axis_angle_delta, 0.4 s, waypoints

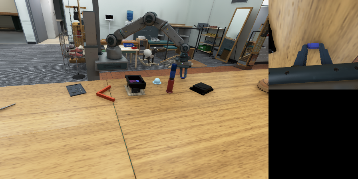R 561 -438 34, 5 -22 -97, -41 88 -22, 27. Base. Camera -177 -1334 458, 29 83 -47, 95 -30 6

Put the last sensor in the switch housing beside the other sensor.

position: -0.5 -0.2 -0.1; rotation: 0.36 -0.82 -0.44 27.8; gripper: 2.2
base: 0.0 0.0 0.0
